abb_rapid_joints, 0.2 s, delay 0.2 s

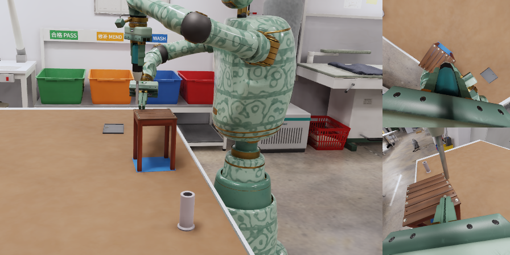R joints 79 27 -92 102 -107 27 -17, 466 90 214, 15 86 -49, 99 -17 1, 2. L joints 112 31 -84 92 -123 130 43, 490 143 387, 0 0 -100, 45 -89 0, 34. Torso joints 331. Base. Camera 620 1620 588, -21 -94 -28, -98 21 5
T_ROB_R: MoveAbsJ [78.8,27.4,-91.9,102.4,-107.0,26.9,-16.5], vmax, fine, tool0;
T_ROB_R: g_MoveTo 1.7;
T_ROB_L: MoveAbsJ [111.7,31.2,-83.8,91.8,-123.5,129.7,43.0], vmax, fine, tool0;
T_ROB_L: g_MoveTo 34.2;
Set_torso [331.0];
Set_base [0.0,0.0,0.0];

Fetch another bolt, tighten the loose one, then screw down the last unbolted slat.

T_ROB_R: MoveAbsJ [78.7,27.2,-92.1,102.1,-107.2,27.2,-16.3], vmax, fine, tool0;
T_ROB_R: g_MoveTo 0.3;
T_ROB_L: MoveAbsJ [110.0,31.7,-83.7,92.9,-124.0,128.4,44.1], vmax, fine, tool0;
T_ROB_L: g_MoveTo 0.0;
Set_base [0.0,-0.1,0.0];
